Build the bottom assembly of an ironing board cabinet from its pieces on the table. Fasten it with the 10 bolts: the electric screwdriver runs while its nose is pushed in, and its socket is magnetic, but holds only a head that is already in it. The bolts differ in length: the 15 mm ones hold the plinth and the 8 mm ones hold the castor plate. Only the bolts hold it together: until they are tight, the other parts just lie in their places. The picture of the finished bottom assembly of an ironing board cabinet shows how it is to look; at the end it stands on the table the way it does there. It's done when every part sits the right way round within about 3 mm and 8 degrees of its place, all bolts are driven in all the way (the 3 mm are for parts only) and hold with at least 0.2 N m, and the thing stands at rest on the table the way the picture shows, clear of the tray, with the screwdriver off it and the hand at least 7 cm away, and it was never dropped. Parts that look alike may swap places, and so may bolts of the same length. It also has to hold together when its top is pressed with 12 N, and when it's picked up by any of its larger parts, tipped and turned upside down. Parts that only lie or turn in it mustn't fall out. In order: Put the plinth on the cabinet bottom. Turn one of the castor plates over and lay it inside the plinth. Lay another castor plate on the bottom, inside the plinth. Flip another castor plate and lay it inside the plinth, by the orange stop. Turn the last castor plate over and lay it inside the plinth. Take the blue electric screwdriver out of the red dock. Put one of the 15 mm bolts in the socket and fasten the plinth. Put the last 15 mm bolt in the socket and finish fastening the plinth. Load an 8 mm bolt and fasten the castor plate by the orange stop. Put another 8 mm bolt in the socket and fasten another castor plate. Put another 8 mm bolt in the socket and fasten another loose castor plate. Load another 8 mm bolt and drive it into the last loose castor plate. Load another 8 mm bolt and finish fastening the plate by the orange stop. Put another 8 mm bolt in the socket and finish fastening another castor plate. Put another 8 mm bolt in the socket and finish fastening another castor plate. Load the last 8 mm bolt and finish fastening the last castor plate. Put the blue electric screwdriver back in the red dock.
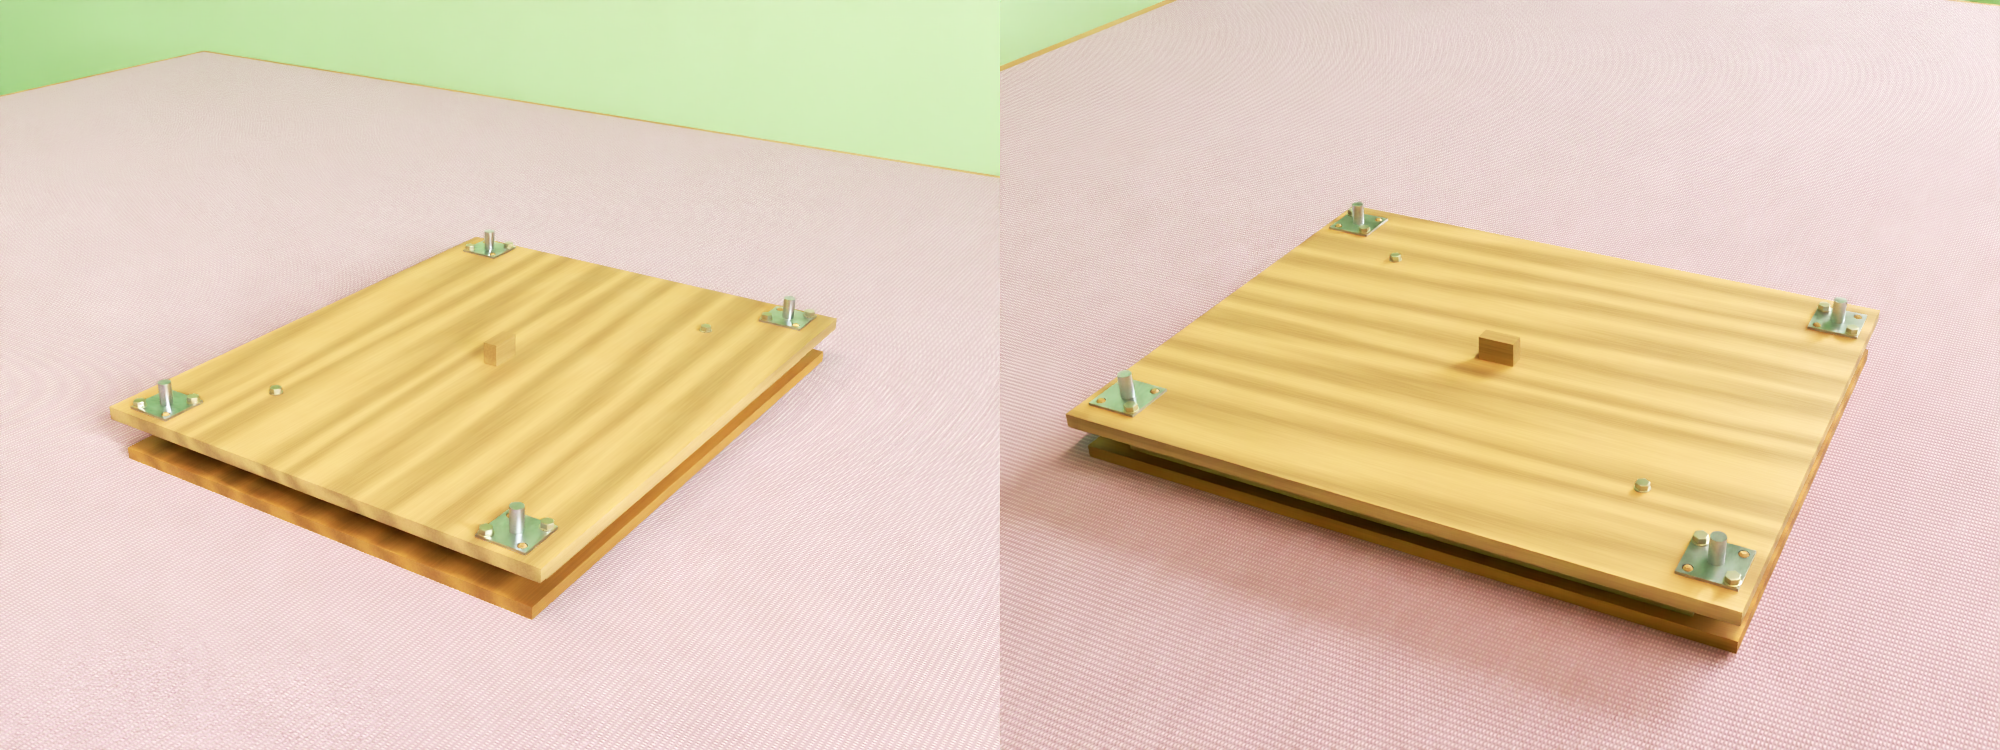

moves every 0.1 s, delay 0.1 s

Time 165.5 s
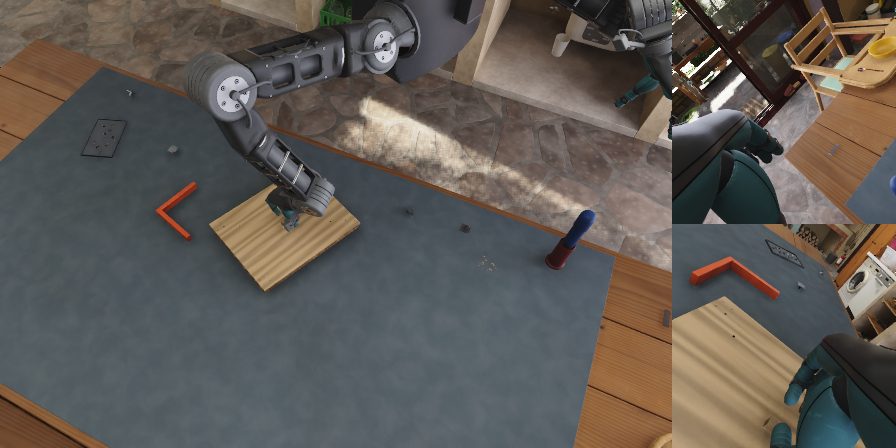C557 R463779436498600503428496570010t517529607i518564607m507544574r490540566e448652420 L654689437500600500430500571096t515512623i521394624m504394625r487393622e671695520

hold
R499499500
hold
hold
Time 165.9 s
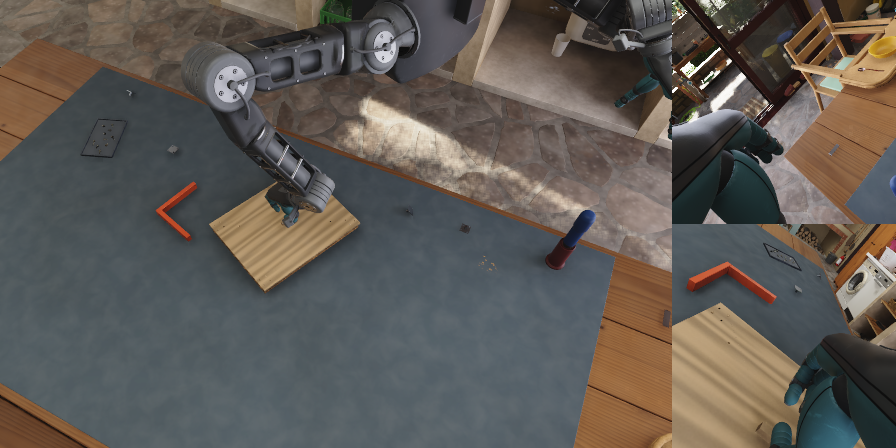C557 R463777436498600503428496570009t517529607i518564607m507544574r490541566e448649421 L654689437500600500430500571096t515512623i521394624m504394625r487393622e671695520

hold
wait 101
R506501500502503499500i499501501
R515502501505507497500
R528503502508512494500t500499500i500502500
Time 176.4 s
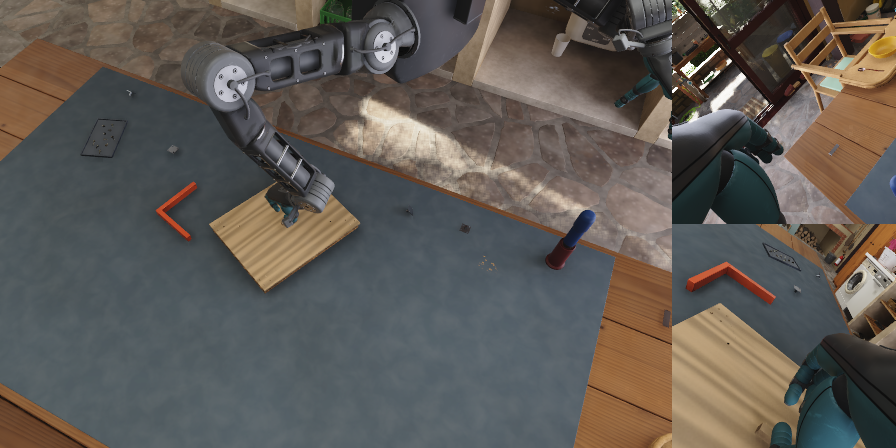C557 R463777436498600504429496571009t517529607i518564608m507544574r490541566e448649421 L654689437500600500430500571096t515512623i521394624m504394625r487393622e671695520

R540504503511516491500
R548505504512518489500t500497500i500502500
R551505505512519489500
R552504507510518489500t500497500i500502500
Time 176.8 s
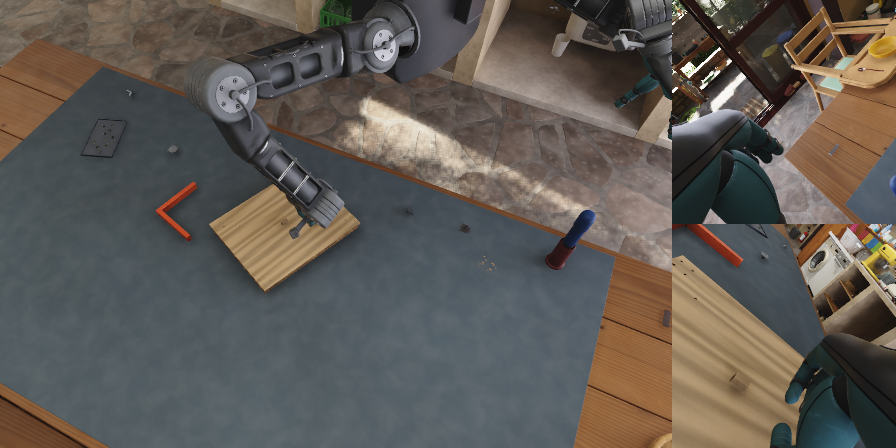C557 R479778438511598517445492583012t517528607i518566608m507544574r490541566e448655418 L654689437500600500430500571096t515512623i521394624m504394625r487393622e671695520

R552504508509518488500
R552504508507517488500t500498500i500502500
R552504509506516489500
R553504511503515489500
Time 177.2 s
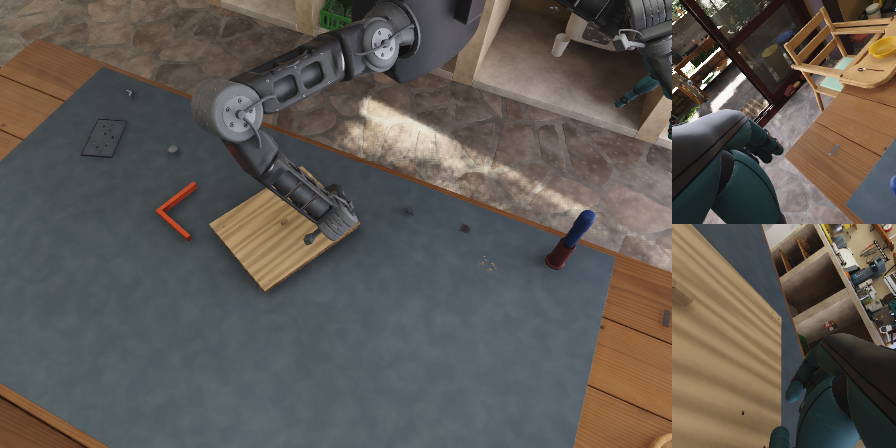C557 R502780441532592524466488593016t517525607i518568608m507544574r490541566e450663414 L654689437500600500430500571096t515512623i521394624m504394625r487393622e671695520

R553506512501514489500
R552508513499514488500
R552509514497513488500
R549509514495513489500
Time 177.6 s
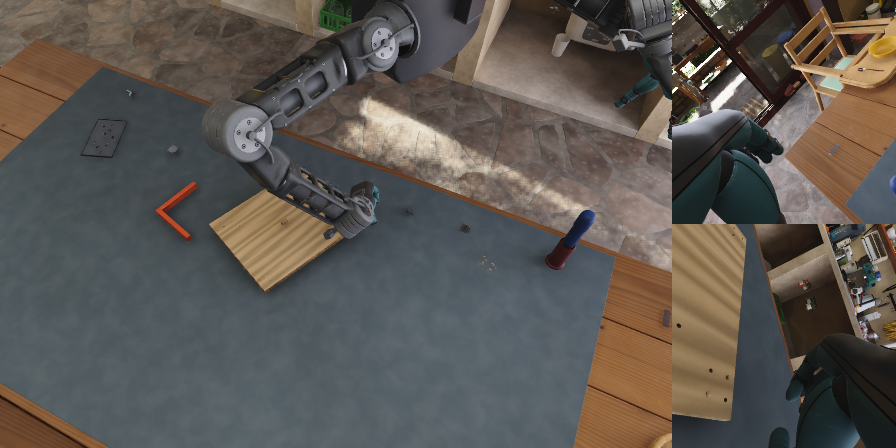C557 R524782445550585517484489598017t517525607i517569608m507544574r490541566e454671409 L654689437500600500430500571096t515512623i521394624m504394625r487393622e671695520

R544508513494512491500
R534507510495510493500
R522505507496507495500
R512503504498505497500
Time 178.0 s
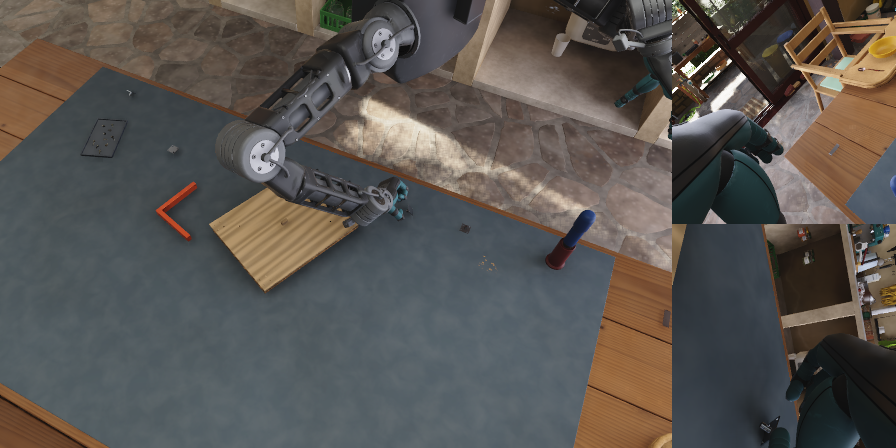C557 R543785449562579502500497600017t517525607i517569608m507544574r490541566e459680406 L654689437500600500430500571096t515512623i521394624m504394625r487393622e671695520

hold
hold
hold
hold
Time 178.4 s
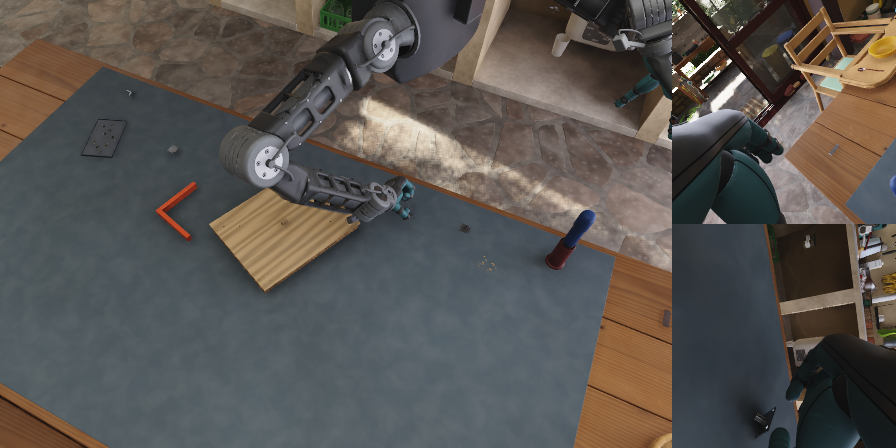C557 R546786450564577498504499600017t517525607i517569608m507544574r490541566e460682405 L654689437500600500430500571096t515512623i521394624m504394625r487393622e671695520

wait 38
R498505499499499500500
R496511499499499499500
R498514499
R502512499
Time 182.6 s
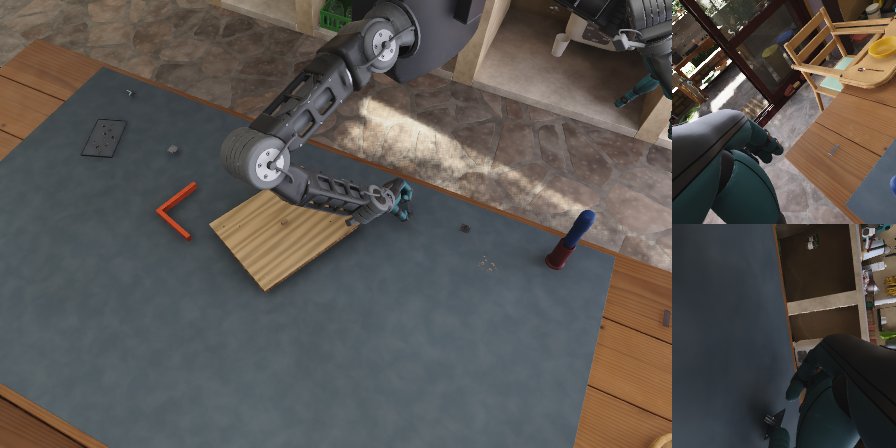C557 R545789450564576498503500600017t517525607i517569608m507544574r490541566e460683405 L654689437500600500430500571096t515512623i521394624m504394625r487393622e671695520

R506508500e509508495
R507506500
R506504499
hold
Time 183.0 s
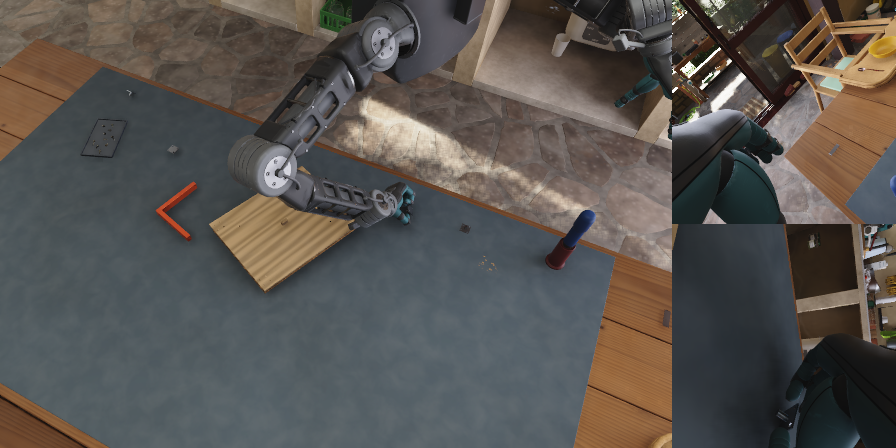C557 R548792450565576498503500600017t517525607i517569608m507544574r490541566e464686403 L654689437500600500430500571096t515512623i521394624m504394625r487393622e671695520

hold
hold
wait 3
R500501500500499500500
Rt500501500i500499500
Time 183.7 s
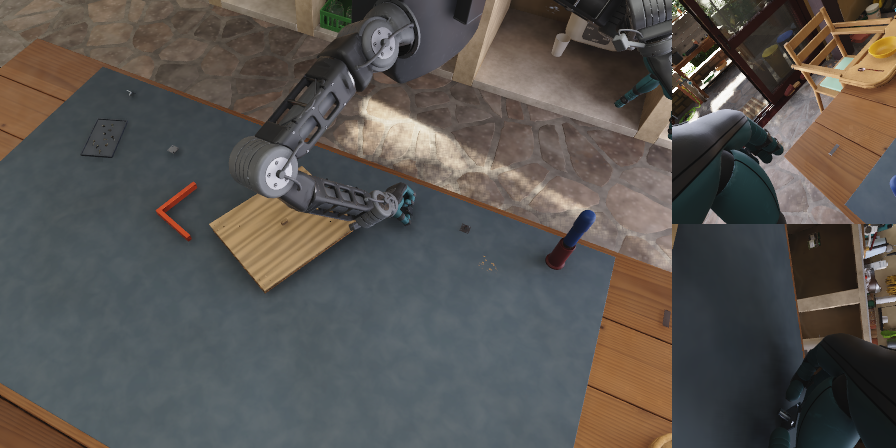C557 R548792450565576498503500600017t517525607i517569608m507544574r490541566e464687403 L654689437500600500430500571096t515512623i521394624m504394625r487393622e671695520

R500501501t500504499i500496499m500500498r500500498
Rm500500497r500500497
Rt500503499m500500497r500500497
Rt500502499i500498499m500500497r500500497
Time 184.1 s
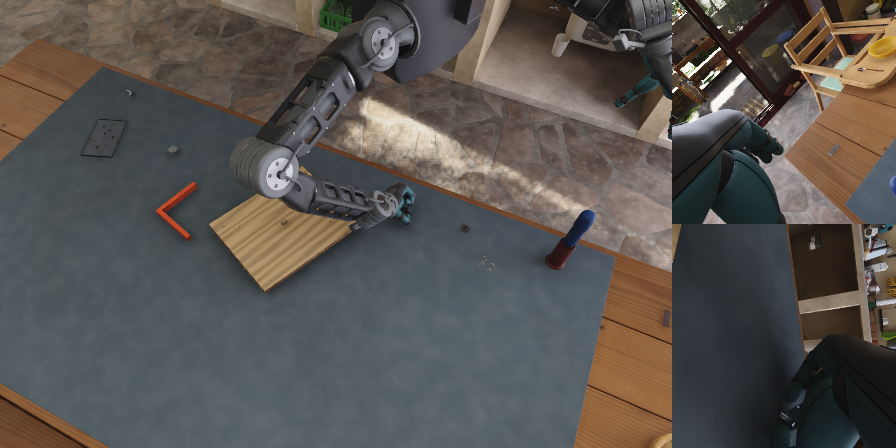C557 R548793450565576499502500600012t517528606i517566607m507544573r490541564e464687403 L654689437500600500430500571096t515512623i521394624m504394625r487393622e671695520

R500501499m500500497r500500497
Rt500501500i500499500m500500497
Rt500501500i500499500m500500497r500501498
Rt500502500i500498500
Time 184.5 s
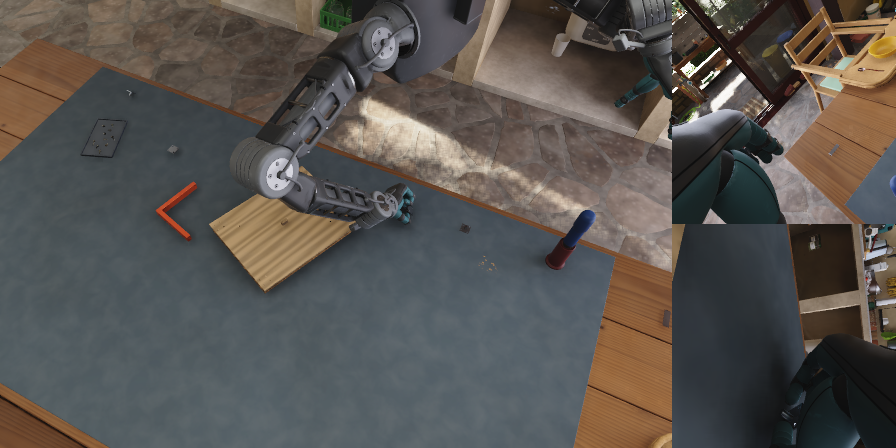C557 R548793450565576499502500600009t517530605i518564606m507544569r490541560e464687403 L654689437500600500430500571096t515512623i521394624m504394625r487393622e671695520

hold
Rt500502500i500498500m500500499
hold
Rt500502500i500498500
hold
R500501500
Rt500502500i500499500
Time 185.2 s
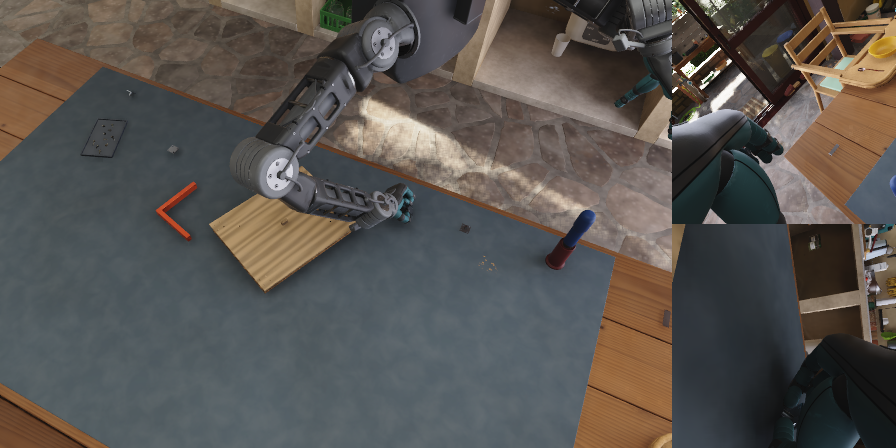C557 R548793450565576499502500600004t517533605i518560607m507544566r490542559e464687403 L654689437500600500430500571096t515512623i521394624m504394625r487393622e671695520

Ri500499500
hold
Ri500498500
Rt500501500
hold
R500501500t500502500i500498500
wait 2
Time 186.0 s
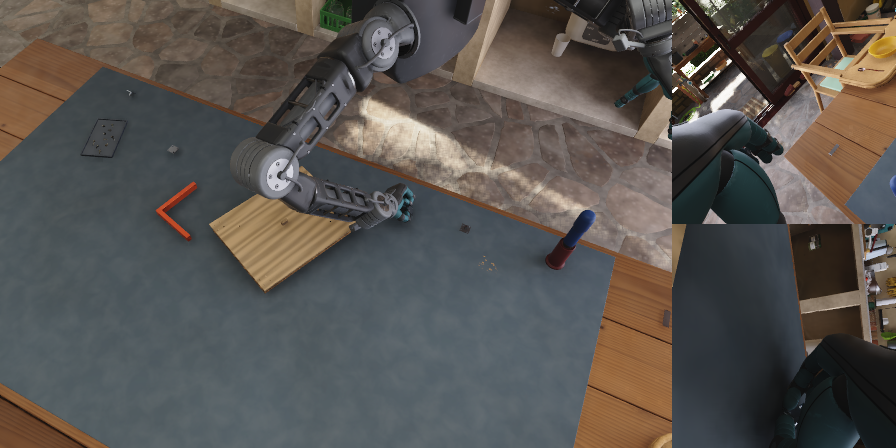C557 R548793450565576499502500600000t517536605i519558607m507544566r490542559e464687403 L654689437500600500430500571096t515512623i521394624m504394625r487393622e671695520

hold
R500500499
hold
Rt500501500i500498500
R500501500
hold
Rt500501500
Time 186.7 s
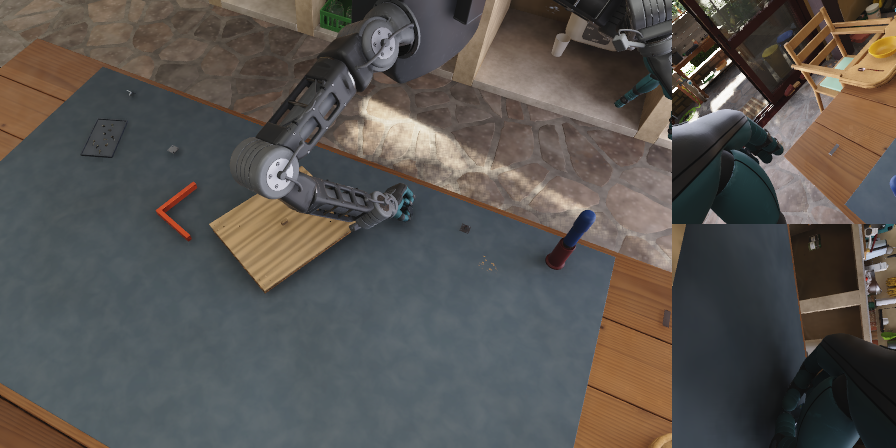C557 R548793450565576499502500600000t517538605i519556607m507544566r490542559e464687403 L654689437500600500430500571096t515512623i521394624m504394625r487393622e671695520

R500500500i500499500
hold
Rt500502500i500498500
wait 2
Rt501502499
Ri501497499
hold
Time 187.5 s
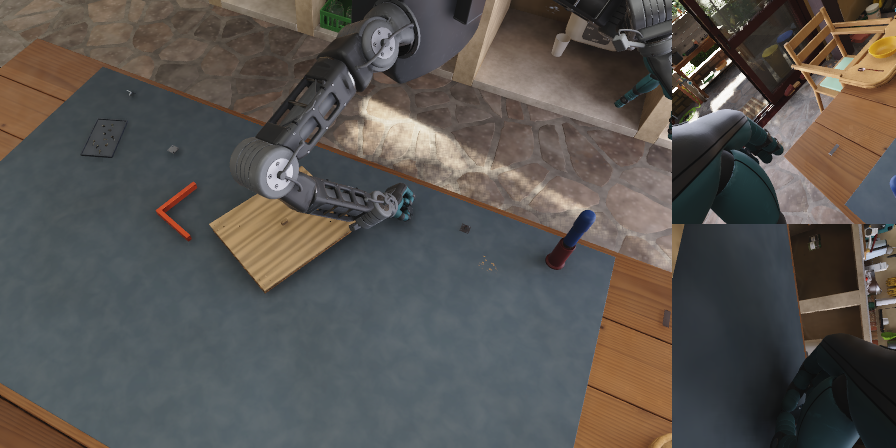C557 R548793450565576499502500600000t517539606i519556607m507544566r490542559e464687403 L654689437500600500430500571096t515512623i521394624m504394625r487393622e671695520

hold
hold
R500501499i500498499e488508512
hold
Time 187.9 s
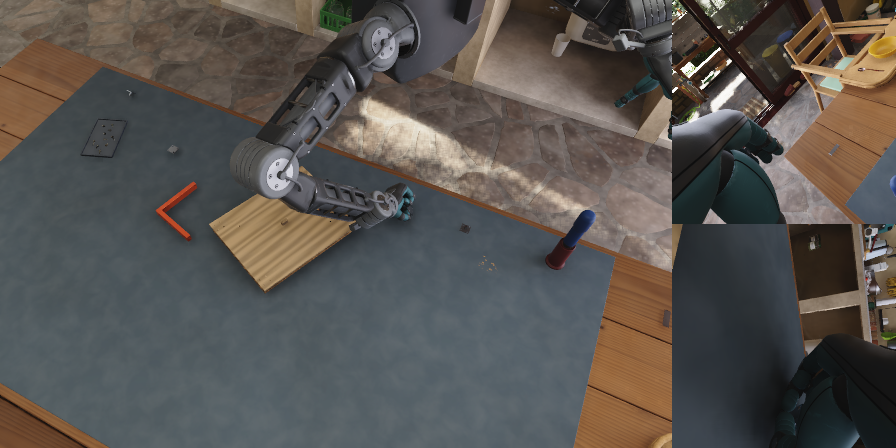C557 R548793450565576499502500600000t518538606i519556607m507544566r490542559e464687403 L654689437500600500430500571096t515512623i521394624m504394625r487393622e671695520

R499499500500500506500
R500496501501501513500
R503494500501501518500
R502495500501500522500
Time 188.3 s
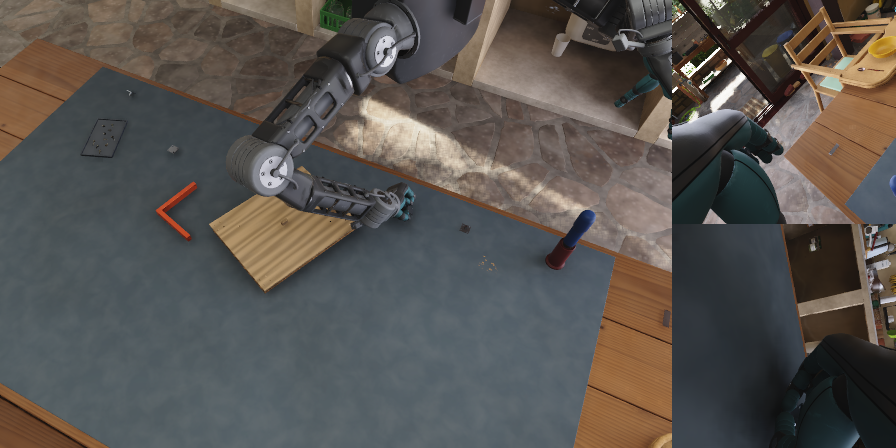C557 R547793450558582499503499600000t518538606i519556607m507544566r490542559e462689405 L654690437500600500430500571096t515512623i521394624m504394625r487393622e671695520

R502497500500500525500
R501498499500500527500
R502498499500501528500
R502498499501501528500e530519489
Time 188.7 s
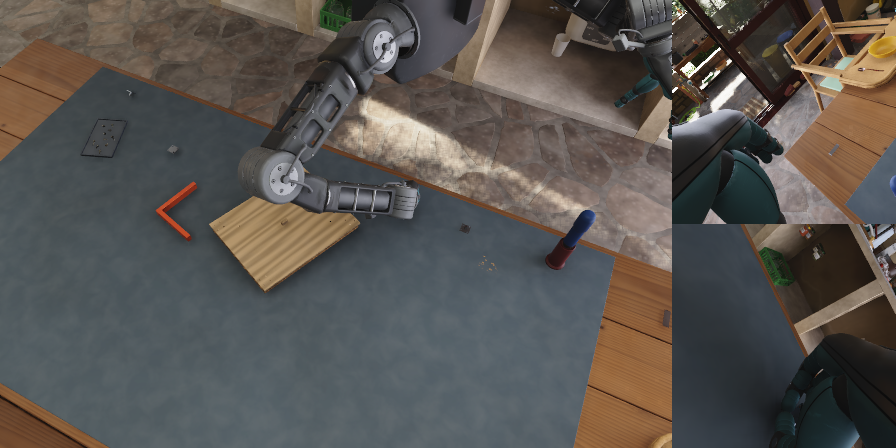C557 R547792450528596500502499600000t518539606i519556607m507544566r490542559e468693402 L654689437500600500430500571096t515512623i521394624m504394625r487393622e671695520

R502498500501500528500
R502498500500500527500t500502499
R502499500500500527500
R501500500501500528500
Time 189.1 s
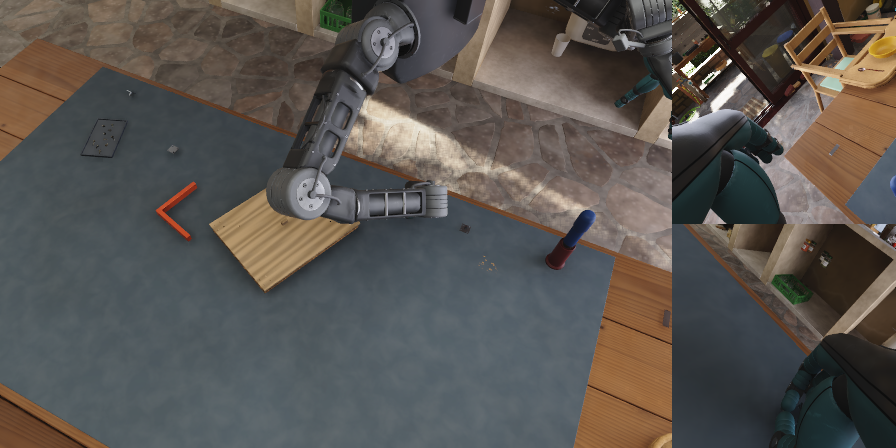C557 R546791450489599501503500600000t518539606i519555607m507544566r490542559e481701398 L654689437500600500430500571096t515512623i521394624m504394625r487393622e671695520

R502500500501500528500
R502501500501500527500
R502502501500500525500
R500503501500500520500
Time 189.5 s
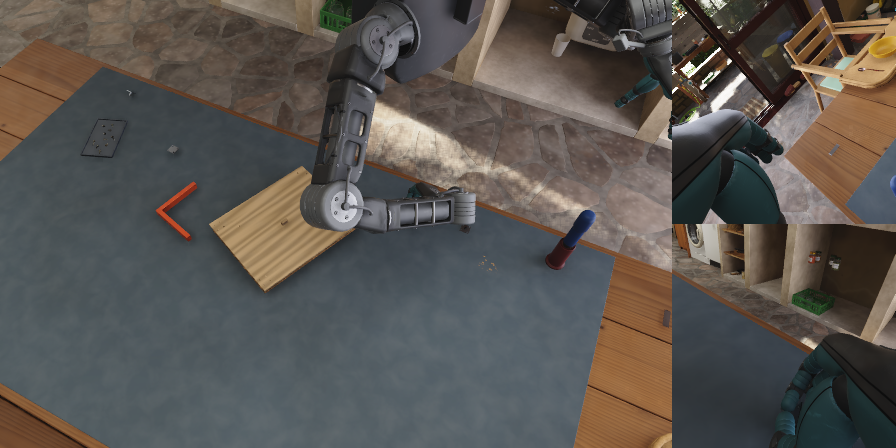C557 R545790450451587502503499600000t518539606i519555607m507544566r490542559e497710397 L654689437500600500430500571096t515512623i521394624m504394625r487393622e671695520

R500503501500500513500
R500502500500500506500
R500501500500500502500
Rt500501500i500499500
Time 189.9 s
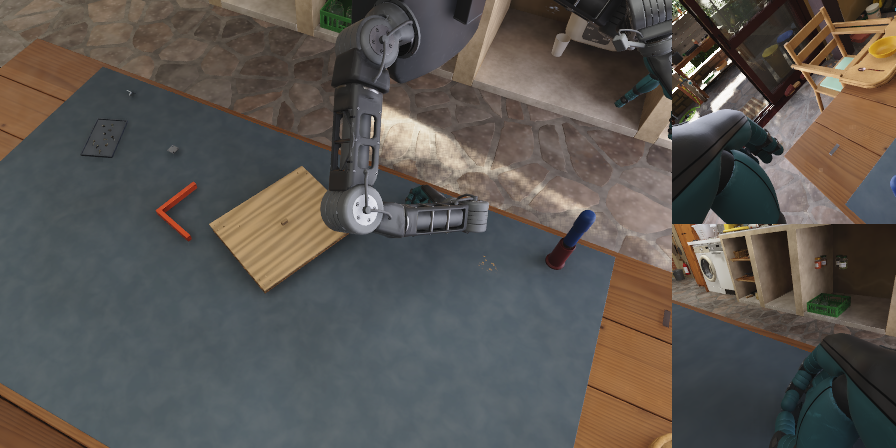C557 R545791450434575502503500600000t518539606i519555607m507544566r490542559e505715398 L654689437500600500430500571096t515512623i521394624m504394625r487393622e671695520

Rt500498500i500502500
Rt500496501i500504500
Rt500496500
Rt500497500i499503500m500500503r500499503
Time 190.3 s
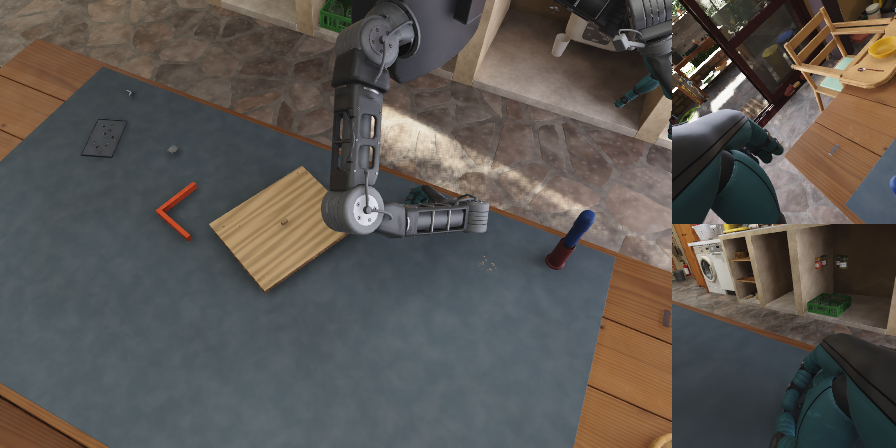C557 R545791450434575502503500600000t518537606i519557607m507544566r490542559e506715398 L654689437500600500430500571096t515512623i521394624m504394625r487393622e671695520

Rt500498500m500500505r500499504
Rm500500506r500499505
Rt500496501i500503501m500500502
Rt500497500m500500502r500500502
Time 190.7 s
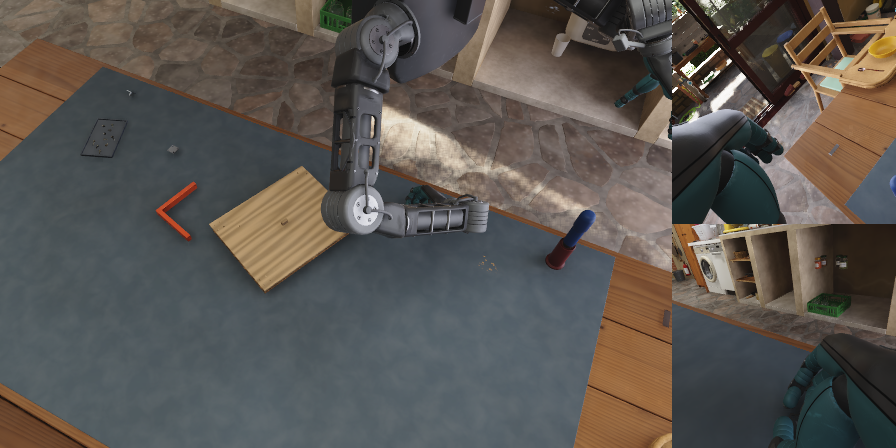C557 R545791450434575502503500600003t518534606i518560607m507544571r490540563e506715398 L654689437500600500430500571096t515512623i521394624m504394625r487393622e671695520

Rm499500502r500500501
Rt500499500r500500501
hold
Rm500500501
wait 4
R500499500
R500493500500500499500
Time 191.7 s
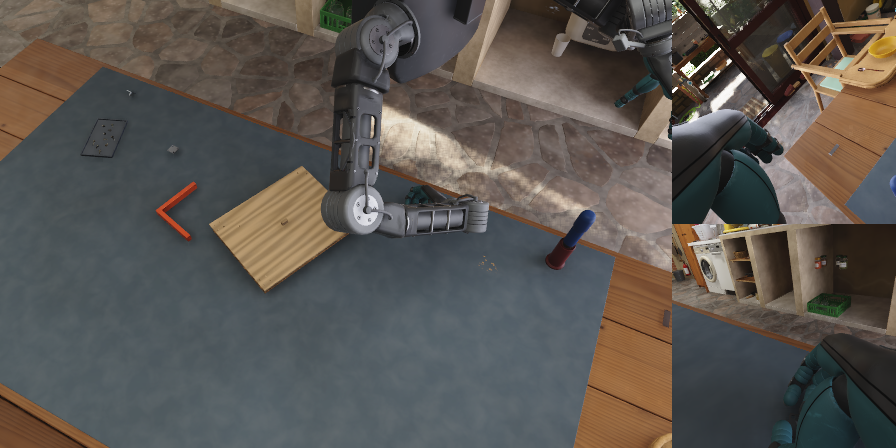C557 R545791450434575502503500600007t518531606i518563608m506543574r490540566e506715398 L654689437500600500430500571096t515512623i521394624m504394625r487393622e671695520

R501487499500500497500
R503487499500500489500
R504492500500500480500
R504496501499500474500
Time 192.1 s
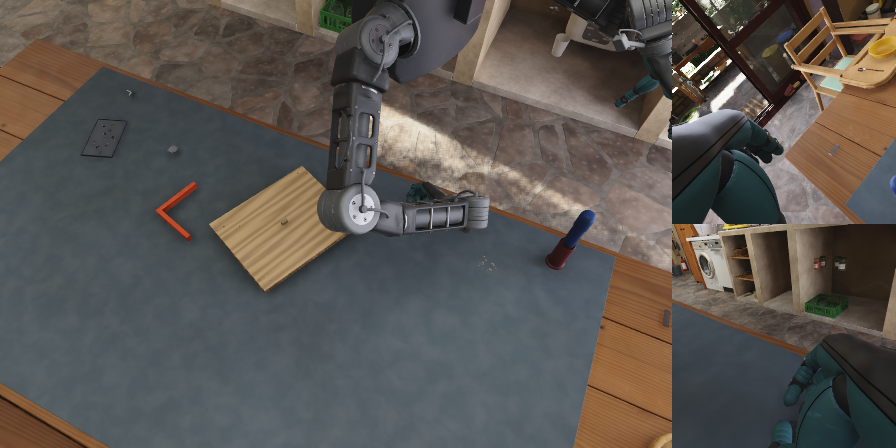C557 R546787450440580502503500600007t518531606i518563608m506543574r490540566e503712397 L654689437500600500430500571096t515512623i521394624m504394625r487393622e671695520

R505499501499500473500
R506500500499500472500
R506501499500500472500
R505501499500500477500
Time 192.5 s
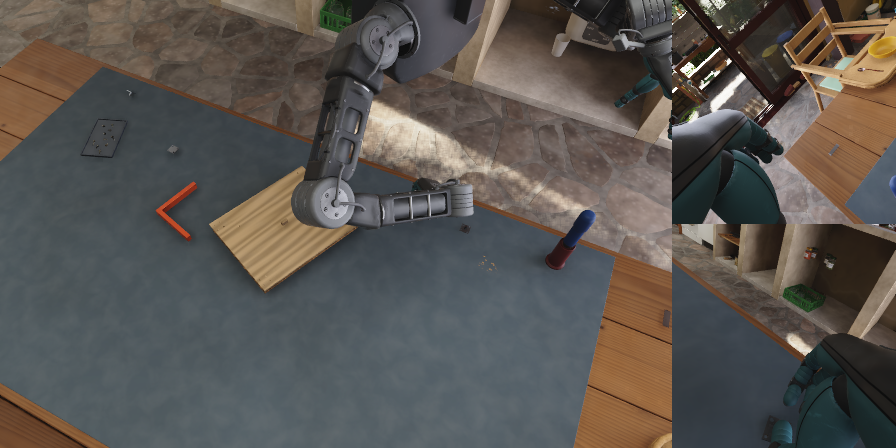C557 R549787450473596501503500600007t518531606i518563608m506543574r490540566e489705397 L654689437500600500430500571096t515512623i521394624m504394625r487393622e671695520

R503501500500500483500
R503500500500500490500
R501500500
hold
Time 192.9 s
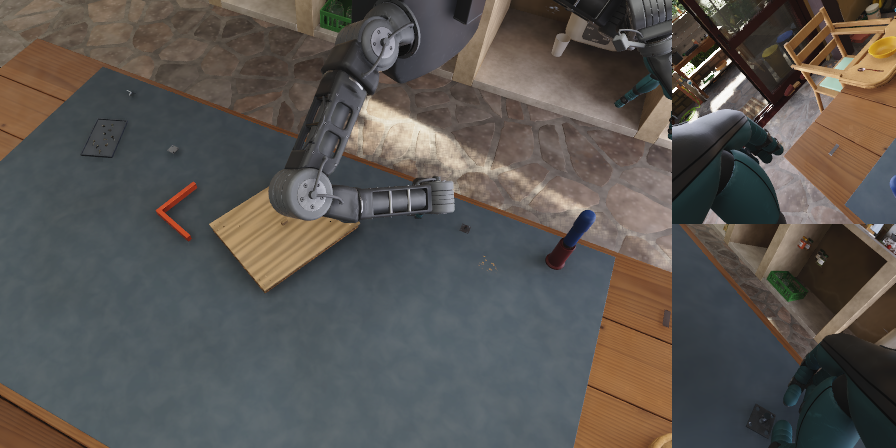C557 R552788450499600500503500600007t518531606i518563608m506543574r490540566e480701398 L654689437500600500430500571096t515512623i521394624m504394625r487393622e671695520

hold
hold
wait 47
R498502500500494500500
R496504500500487500500
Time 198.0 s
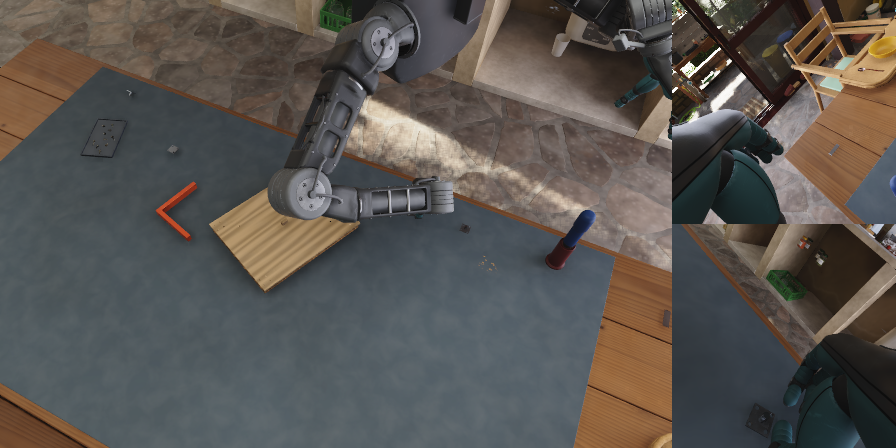C557 R552788450499600500503500600007t518531606i518563608m506543574r490540566e480700398 L654689437500600500430500571096t515512623i521394624m504394625r487393622e671695520

R495506501500481500500
R495506501500478500500
R495507501500482500500
R497508501500489500500
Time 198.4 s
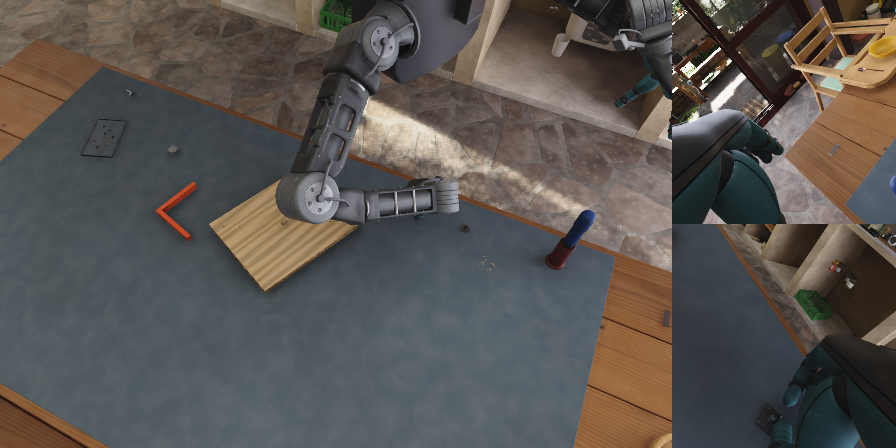C557 R550790450500600500479500598007t518531606i518563608m506543574r490540566e484704398 L654689437500600500430500571096t515512623i521394624m504394625r487393622e671695520

R498509500500495500500
R499508500t500502500i500497500
R500505500t500502499i500498499
Rt500504498i500496498m500500497r500500497
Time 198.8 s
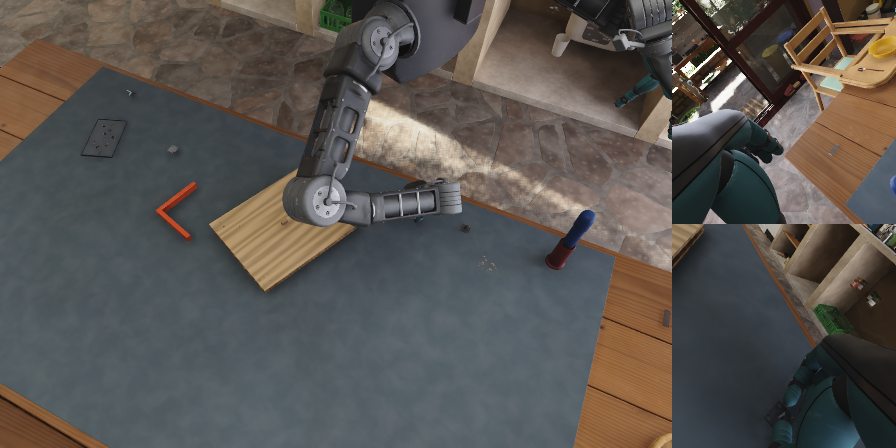C557 R549793450500600501469499595007t518531606i518563608m506543574r490540566e487706398 L654689437500600500430500571096t515512623i521394624m504394625r487393622e671695520

R500501500t500504498i500497498
Rt500503499m500500497r500500497
Ri500498500m500500497r500500497
Ri500499500m500500497r500500497
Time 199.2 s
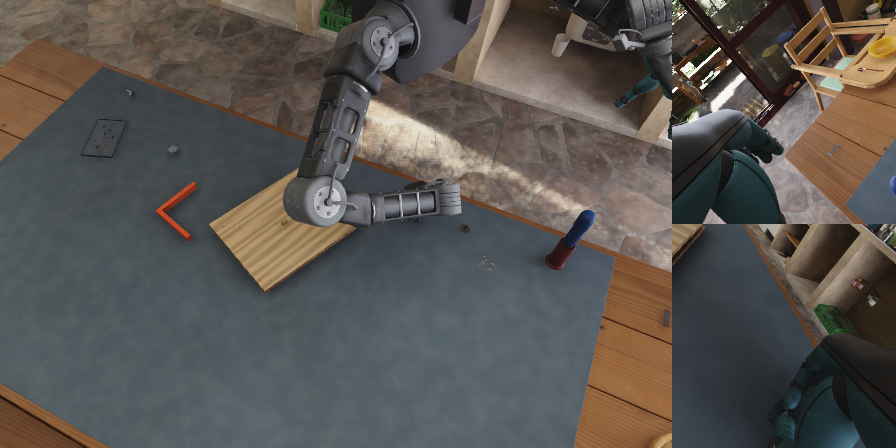C557 R549794450500600500469500595001t518536604i518559606m506543571r490540563e487706398 L654689437500600500430500571096t515512623i521394624m504394625r487393622e671695520

Rt500501500i500499500m500500497r500500497
Rt500502500i500498500m500500497r500501498
Rm500500497r500501498
Rt500502500i500498500m500501498
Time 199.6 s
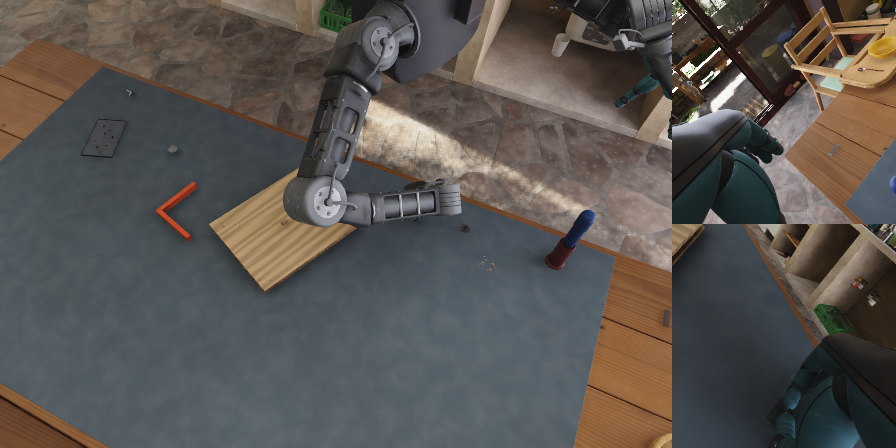C557 R549794450500600500469500595000t518537605i519557606m506544567r490541559e487706398 L654689437500600500430500571096t515512623i521394624m504394625r487393622e671695520

Rt500502500m500501498r500501499
Ri500498500
Ri500498499r500501499
Rt500502499
Rt500503499i500497499
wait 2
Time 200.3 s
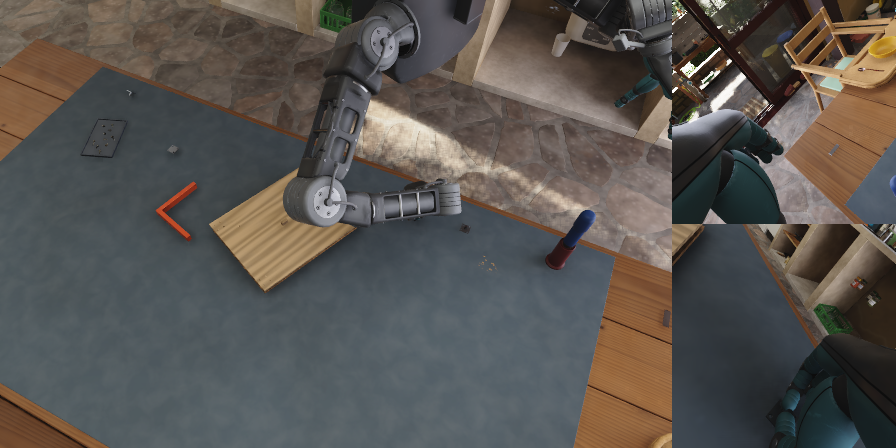C557 R549794450500600500469500595000t518538605i519556607m506545564r490543557e487706398 L654689437500600500430500571096t515512623i521394624m504394625r487393622e671695520

hold
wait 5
R500500500
R500495500
R500489500
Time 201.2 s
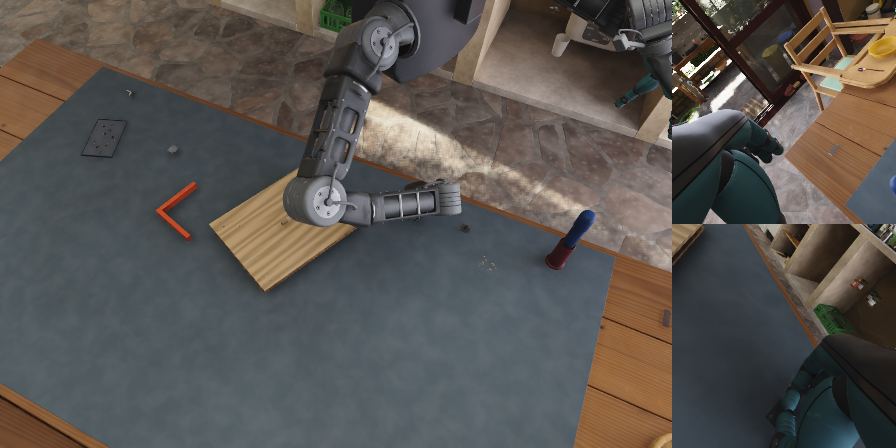C557 R549794450500600500469499595000t518538605i519556607m506545564r490543557e487706398 L654689437500600500430500571096t515512623i521394624m504394625r487393622e671695520

R500483499
R499480499
R500482500e498490496
R500487500
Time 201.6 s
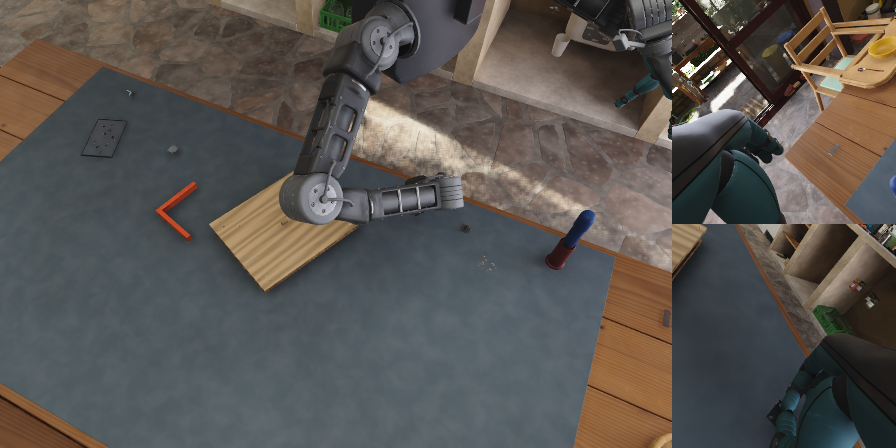C557 R549787450500600500469500595000t517538605i519556607m506545564r490543557e485703397 L654689437500600500430500571096t515512623i521394624m504394625r487393622e671695520

R501493500t501503499
R500497500
hold
hold
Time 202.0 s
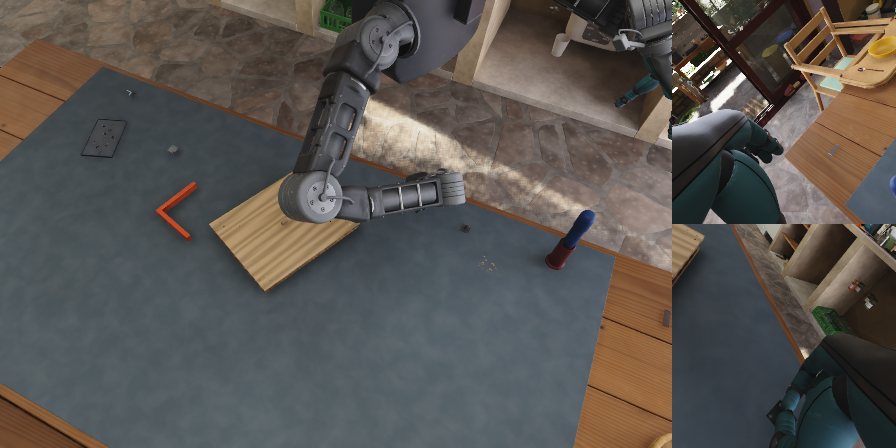C557 R549784450500600500469500595000t518539605i519556607m506545564r490543557e485701396 L654689437500600500430500571096t515512623i521394624m504394625r487393622e671695520

hold
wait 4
Ri501497498
hold
hold
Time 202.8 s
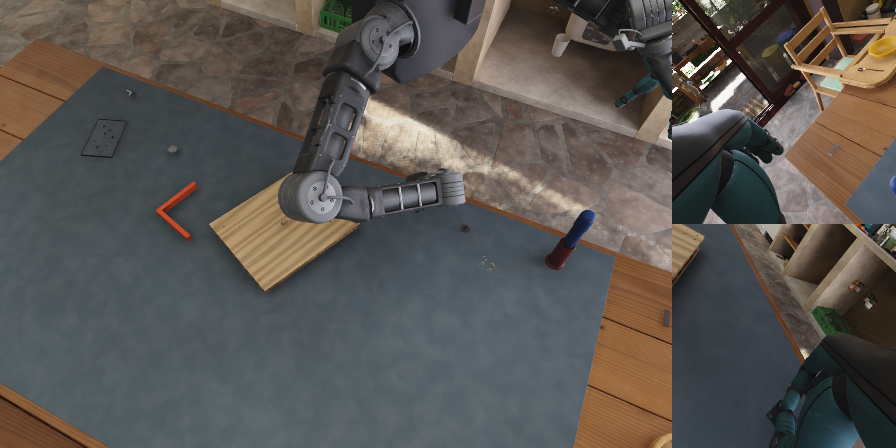C557 R549784450500600500469500595000t518539605i519556607m506545564r490543557e485701396 L654689437500600500430500571096t515512623i521394624m504394625r487393622e671695520

hold
hold
hold
hold
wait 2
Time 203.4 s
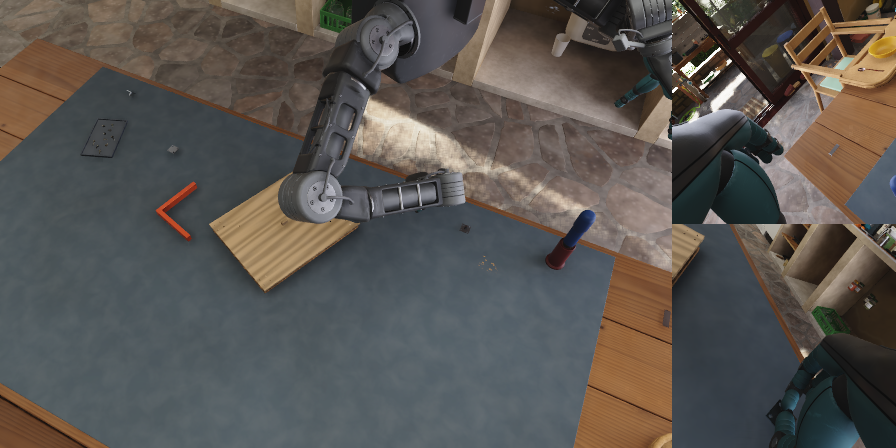C557 R549784450500600500469500595000t518539605i519556607m506545564r490543557e485701396 L654689437500600500430500571096t515512623i521394624m504394625r487393622e671695520

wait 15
Ri500497499
hold
hold
hold
hold
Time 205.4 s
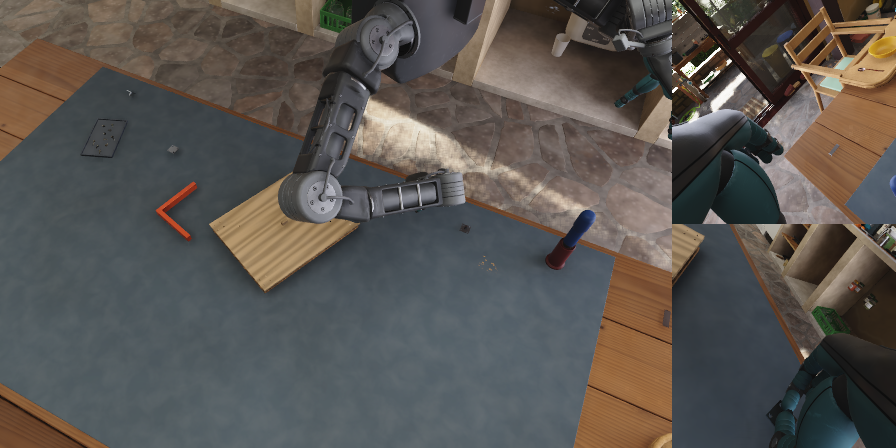C557 R549784450500600500469500595000t518539605i519556607m506545564r490543557e485701396 L654689437500600500430500571096t515512623i521394624m504394625r487393622e671695520

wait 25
R497499497501500501500
R491498491503502503500
R481496483505504506500
R471495474507506508500
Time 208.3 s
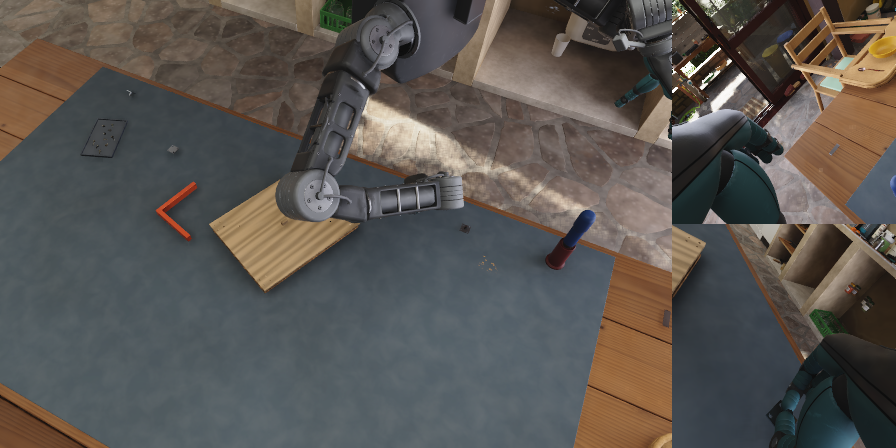C557 R546783448497600503471496596000t518539605i519556607m506545564r490543557e484700396 L654689437500600500430500571096t515512623i521394624m504394625r487393622e671695520

R463494469508508508500
R458495466508510507500
R455495467507511507500i501496498
R454495468506511505500
